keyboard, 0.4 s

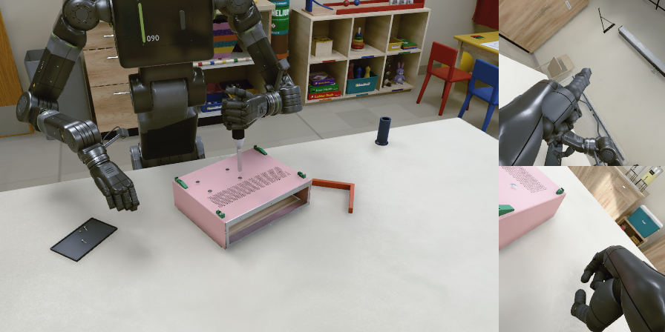R -316 708 941, 12 99 -7, 72 -14 -68, 4, tips 17 33 106, 18 61 107, 7 43 74, -10 41 66, -21 39 60. L -89 443 1027, -100 -6 3, 3 5 100, 0, tips 66 -95 80, 22 -41 76, 5 -33 69, -11 -31 67, -29 -46 76. Base. Camera 792, 0 52 85, 100 0 0

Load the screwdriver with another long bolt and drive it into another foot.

R> a29 f6 s9 i2 e17 x1 L> d89 r3 s25 i2 q6 l1
